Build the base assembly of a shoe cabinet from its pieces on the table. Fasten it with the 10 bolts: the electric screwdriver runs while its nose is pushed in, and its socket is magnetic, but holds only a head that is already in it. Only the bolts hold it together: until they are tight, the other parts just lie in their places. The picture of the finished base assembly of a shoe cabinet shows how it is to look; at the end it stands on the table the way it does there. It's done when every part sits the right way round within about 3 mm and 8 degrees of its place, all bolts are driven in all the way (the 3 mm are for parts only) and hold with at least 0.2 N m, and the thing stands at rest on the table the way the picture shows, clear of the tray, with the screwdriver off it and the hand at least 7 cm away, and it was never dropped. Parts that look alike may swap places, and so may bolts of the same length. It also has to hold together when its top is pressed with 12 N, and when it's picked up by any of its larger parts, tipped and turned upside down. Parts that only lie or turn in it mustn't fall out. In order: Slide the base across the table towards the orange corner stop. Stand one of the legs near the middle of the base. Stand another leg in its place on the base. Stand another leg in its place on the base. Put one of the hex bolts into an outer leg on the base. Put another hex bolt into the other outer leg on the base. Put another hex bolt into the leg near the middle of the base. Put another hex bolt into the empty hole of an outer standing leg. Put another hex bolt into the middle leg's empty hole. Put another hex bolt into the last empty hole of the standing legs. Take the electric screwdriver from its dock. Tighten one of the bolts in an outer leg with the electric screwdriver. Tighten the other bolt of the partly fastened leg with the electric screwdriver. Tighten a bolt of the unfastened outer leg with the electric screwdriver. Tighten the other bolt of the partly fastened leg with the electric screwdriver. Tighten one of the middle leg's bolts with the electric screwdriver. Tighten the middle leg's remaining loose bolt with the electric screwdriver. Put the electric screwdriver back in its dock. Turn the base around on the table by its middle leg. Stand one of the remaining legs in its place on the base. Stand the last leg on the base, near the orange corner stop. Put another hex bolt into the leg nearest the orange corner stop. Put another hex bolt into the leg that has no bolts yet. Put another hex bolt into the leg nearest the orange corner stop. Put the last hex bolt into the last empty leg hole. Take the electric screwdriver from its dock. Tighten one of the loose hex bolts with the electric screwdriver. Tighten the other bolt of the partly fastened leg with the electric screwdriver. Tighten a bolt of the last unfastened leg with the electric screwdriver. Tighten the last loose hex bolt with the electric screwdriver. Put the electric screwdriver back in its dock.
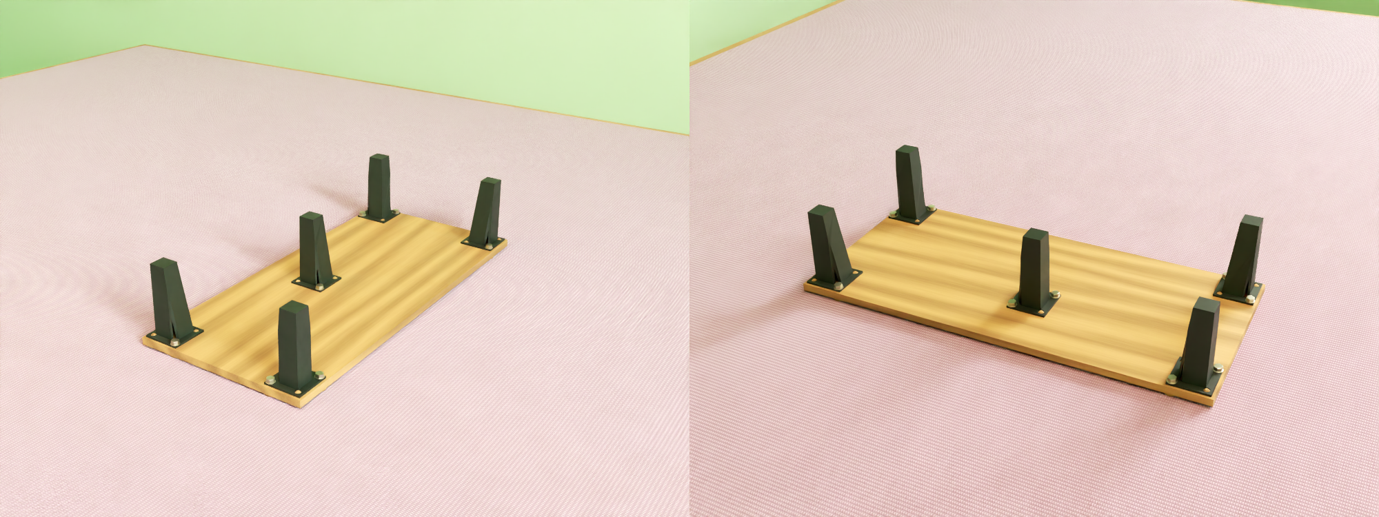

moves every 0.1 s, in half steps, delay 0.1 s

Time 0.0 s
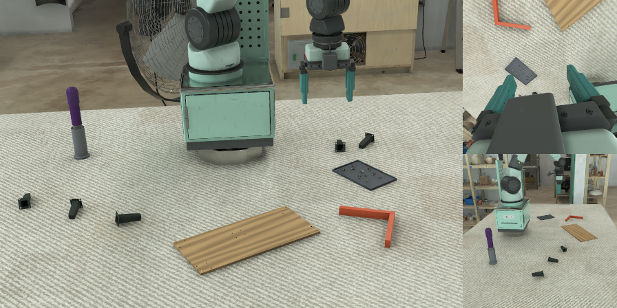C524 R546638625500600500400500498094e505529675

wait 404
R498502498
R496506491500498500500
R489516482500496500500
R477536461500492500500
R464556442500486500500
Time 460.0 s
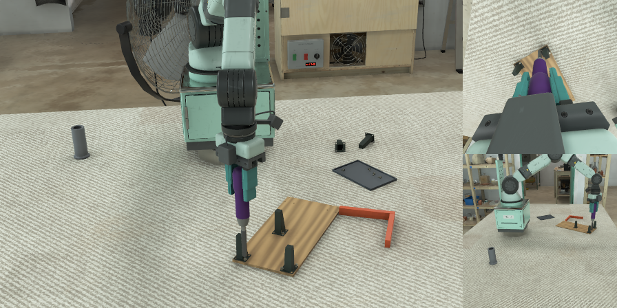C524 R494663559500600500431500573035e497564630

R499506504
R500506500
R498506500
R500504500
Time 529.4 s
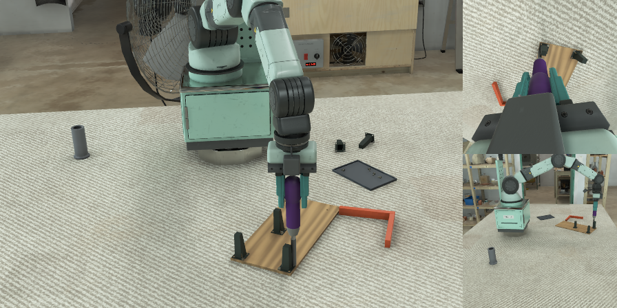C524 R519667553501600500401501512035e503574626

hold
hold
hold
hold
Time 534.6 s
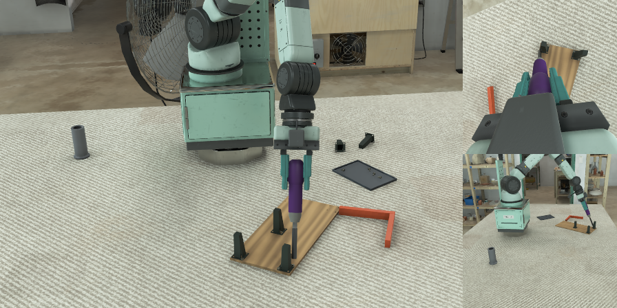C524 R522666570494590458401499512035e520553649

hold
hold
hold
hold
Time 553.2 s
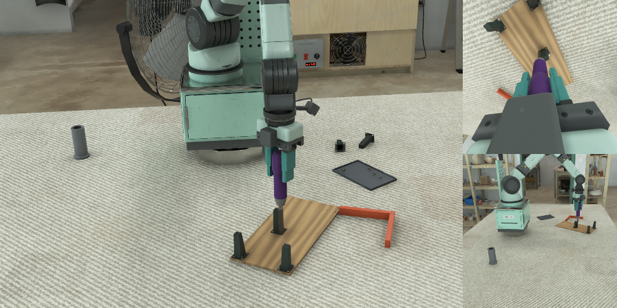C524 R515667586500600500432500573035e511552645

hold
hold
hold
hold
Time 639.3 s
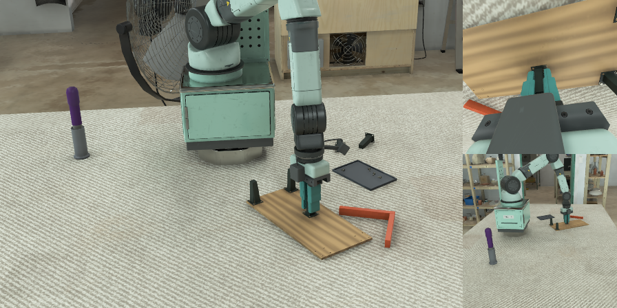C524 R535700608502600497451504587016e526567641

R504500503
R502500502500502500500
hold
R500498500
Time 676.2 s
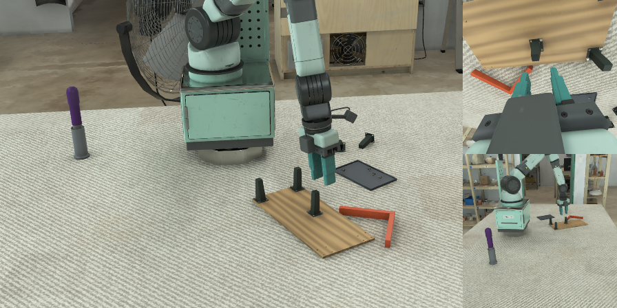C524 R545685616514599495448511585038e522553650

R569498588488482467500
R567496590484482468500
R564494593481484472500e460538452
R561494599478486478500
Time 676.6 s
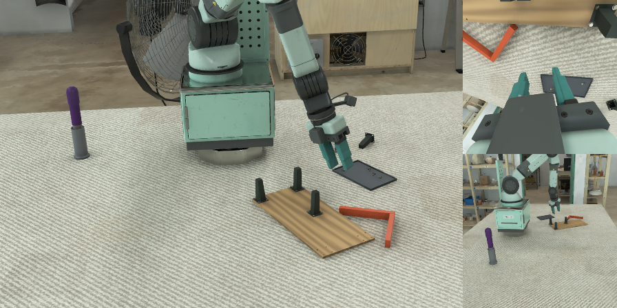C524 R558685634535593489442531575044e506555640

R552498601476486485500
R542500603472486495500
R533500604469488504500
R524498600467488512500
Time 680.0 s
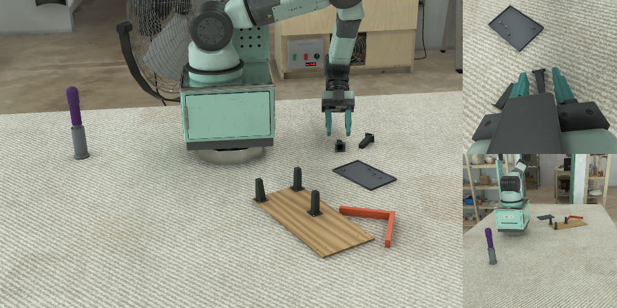C524 R565694704493564424400499509044e567587707

R505524505500498500500
R505534505500498500490
R502534502
R500526500500500500486
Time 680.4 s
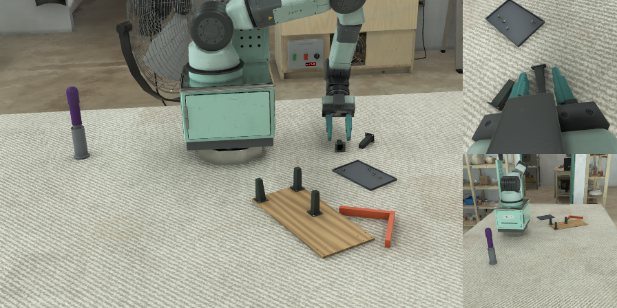C524 R566699705493564423400499508040e568590708

R500518500
R502510500
hold
hold
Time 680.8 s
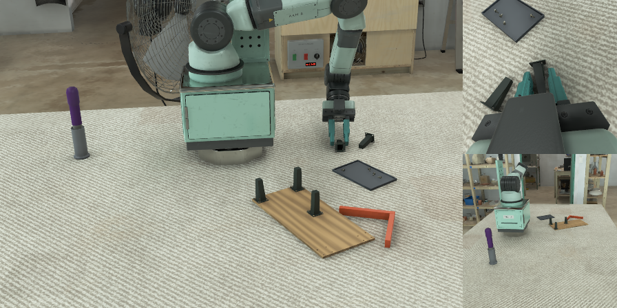C524 R566702705493564423400499508030e569594709

R500500500500500500470
hold
hold
hold
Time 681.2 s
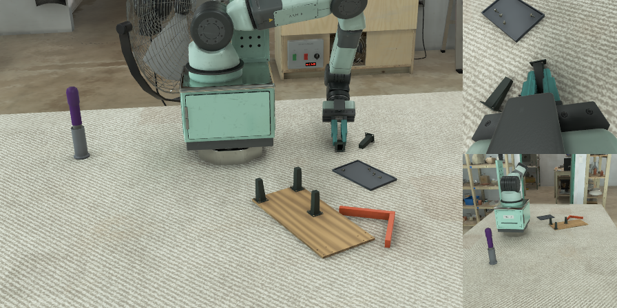C524 R566703705493564423400499508015e569594709

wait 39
R500494500
R498482500
R501468496500500498500
R504456491503502496500
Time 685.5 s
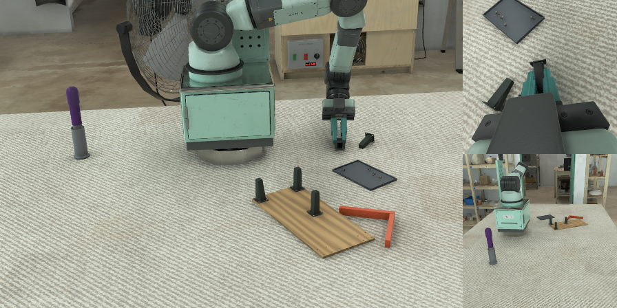C524 R566700705493564424400499508015e569593709

R511458476506504489500
R518472457512508480500
R524488437515510472500
R524494427520510467500
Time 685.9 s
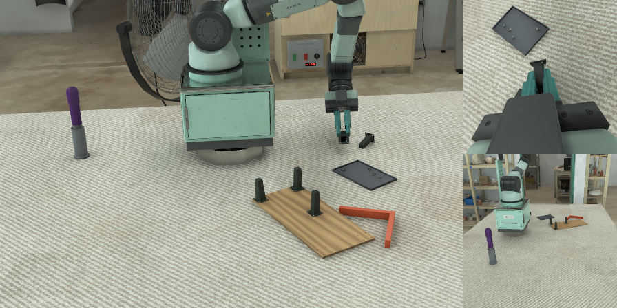C524 R569693698497569428401509513015e566583703

R521496422521510465500
R519496420522508468500e466460412
R516496415522508468500
R513496411524506468500
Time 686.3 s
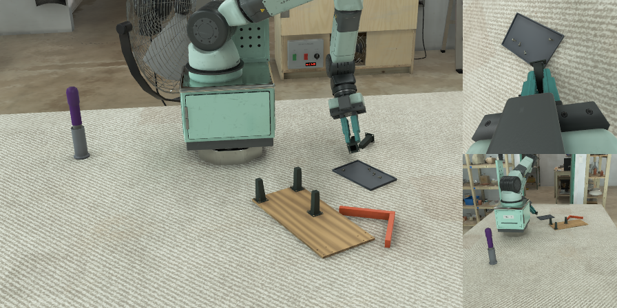C524 R573693682510578438407529522015e560574687

R510494406526506468500
R506494405526504470500
R502494401528504469500
R499496398530504471500
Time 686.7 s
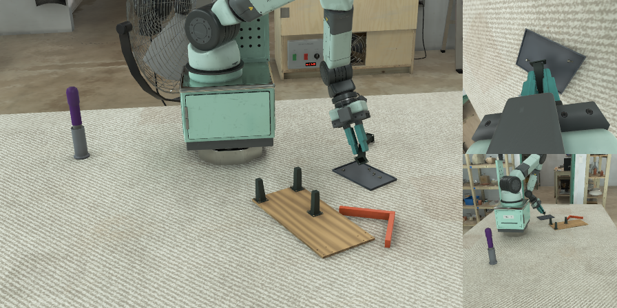C524 R575692663526584452416544532015e549567667

R497494396531504473500
R493494395533502474500
R489494396533502476500
R483494395535502478500
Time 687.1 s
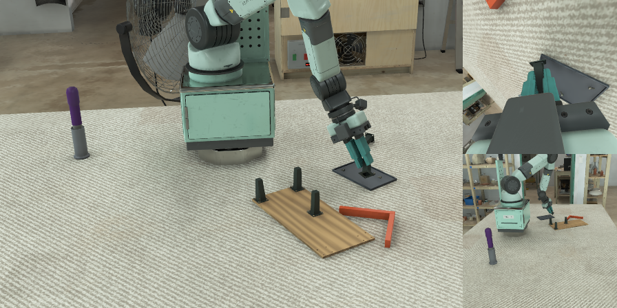C524 R574691642541586471426550545015e527565643

R480492392534502482500
R475490398536502484500
R472490401536502484500
R466492398535504486500
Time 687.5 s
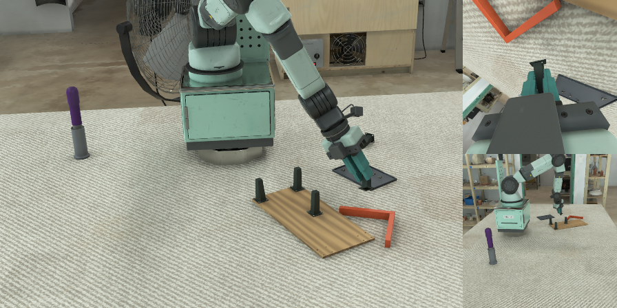C524 R570689621551585491433546559015e500569628

R458492397535504488500
R452492399536504491500
R447492405536506491500
R446494408536506493500
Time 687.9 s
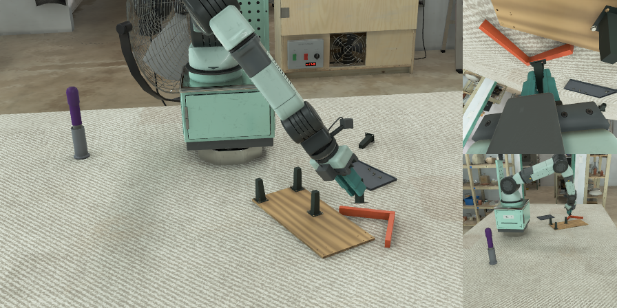C524 R561687601558581510439535571015e481577621

R442494410536506494500
R439492411534506494500
R435492412533508496500
R429492411533510496500
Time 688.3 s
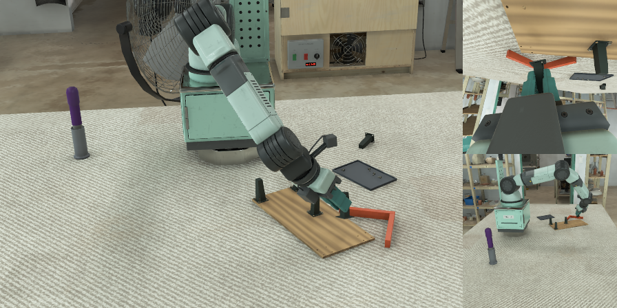C524 R549686582563573527444519580015e476588618

R435496423531508498500
R445502437525508497500
R455510449521506498500
R475526469514504499500
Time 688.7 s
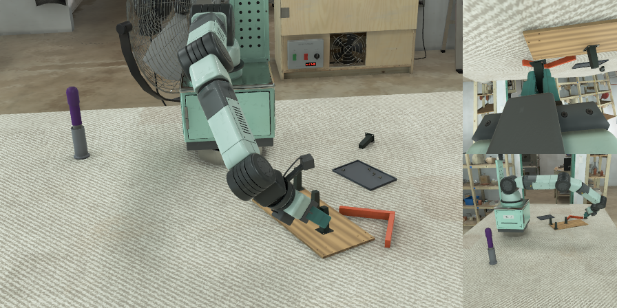C524 R536685567566565537449503586015e477607615

R494540487508502500500
R507538497
R506526501
hold
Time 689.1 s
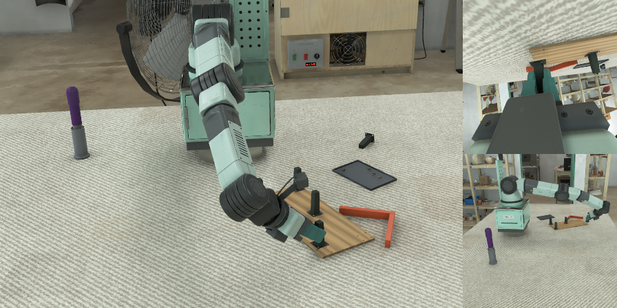C524 R534692564567563539450499587015e482625616

R502504500
hold
hold
hold
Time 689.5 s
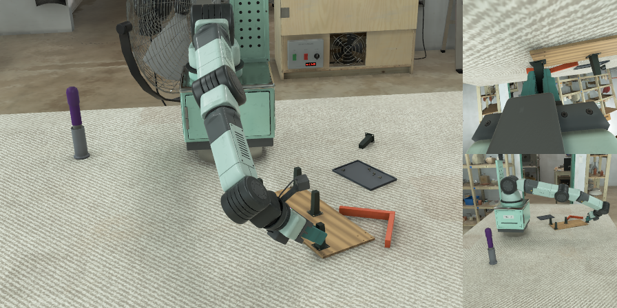C524 R535692564567563539450499586015e483627617

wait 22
R502502502
R503506505502500502500
R505510505502502502500
R507512505
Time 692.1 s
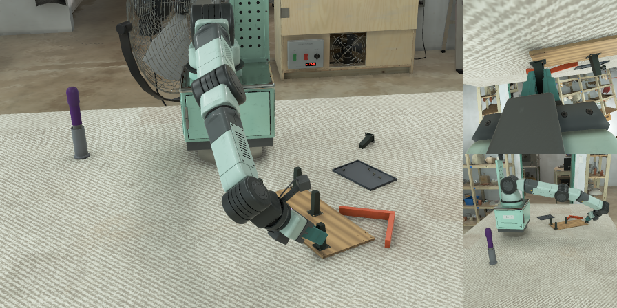C524 R535693565566563540450498587015e483626616

R507510505
R507508505
R505508505500502502500
R505508507
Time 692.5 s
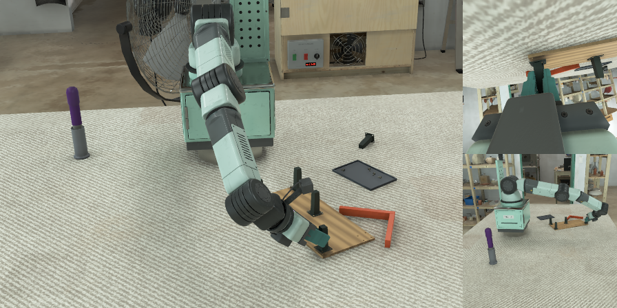C524 R536695566567563539451498587015e483625616

R503508505
R504508503
R502508500
R502506500
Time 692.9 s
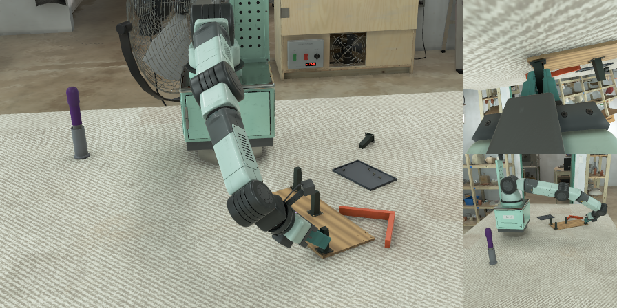C524 R537697567566564539451498587015e482624616

R500506500
hold
hold
hold
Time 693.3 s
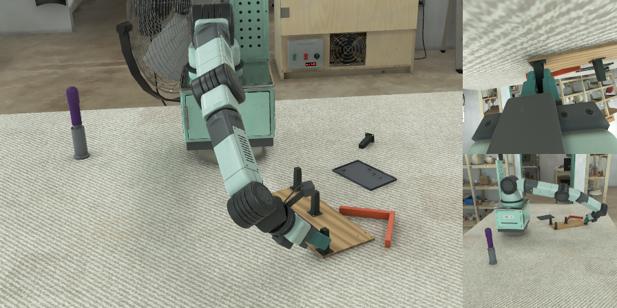C524 R537697567567564539451498587015e483626616

hold
hold
R500504500500500500527
hold
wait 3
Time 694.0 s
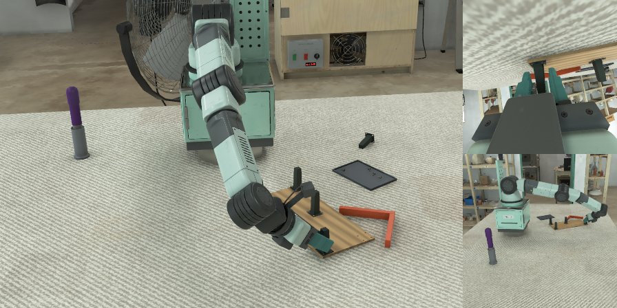C524 R537698567567563539451498587040e483626616

hold
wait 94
R498494500
R493484497
R485466491
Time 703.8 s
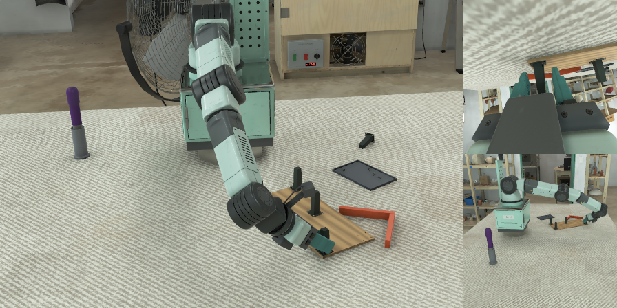C524 R537698567567564539451498587042e483626616

R478448490498498500500
R488446500494492499500
R510466522489486496500
R534486545481478490500
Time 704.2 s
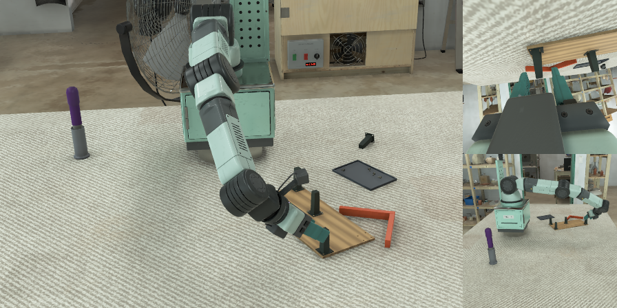C524 R534689565566564539450500586042e479617615

R546496559476472487500
R551500565476470487500
R549498564476472487500
R545498563476472487500
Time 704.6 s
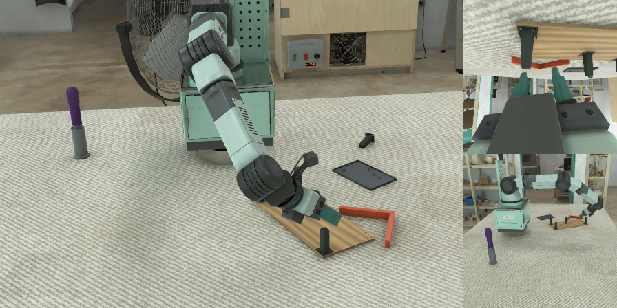C524 R542687576564565541436516575042e477604615

R543498565476470487500
R543500565476470487500
R544500567476470485505
R538502566476470485500
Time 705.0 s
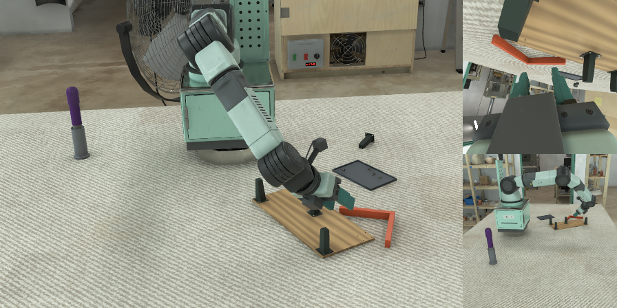C524 R552687590561567542425534556042e477597616

R538500566476470485500e498488502
R537500564476470485497
R534500566478470486500
R533500565478470486500
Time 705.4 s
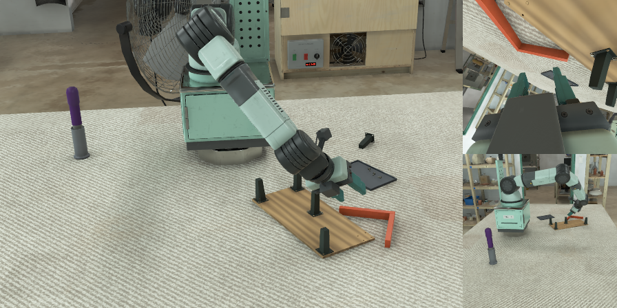C524 R559687603559568543420550532047e477594617

R531498561479470484500
R529500560477468483500
R527500562479468484500
R526500566479470484500
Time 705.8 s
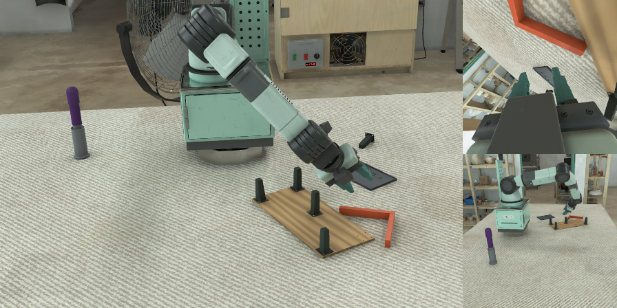C524 R566687616557569545421562506044e478592617

R525500564479470484500
R523498561479470484500
R523498559479470482500
R521500559479470482500
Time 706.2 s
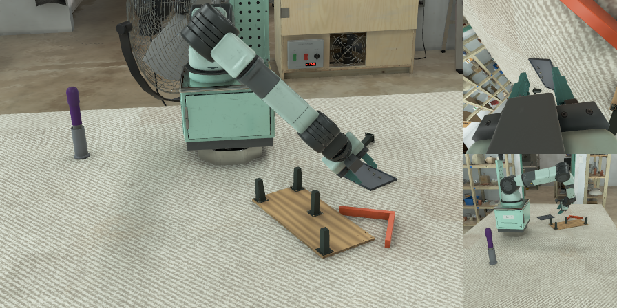C524 R571687629555569547431569480044e480592617

R519500559479470482500
R519500561479470482500
R519500561481470482500
R519500561481470482500
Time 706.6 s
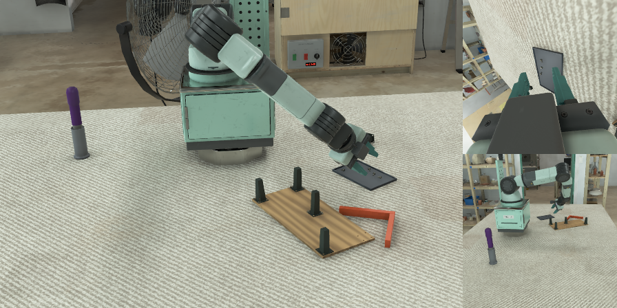C524 R575687641554569547447572455044e482592617

R515500560481470482500
R512498555481470482500
R514498556481470480500
R512500555481470480500
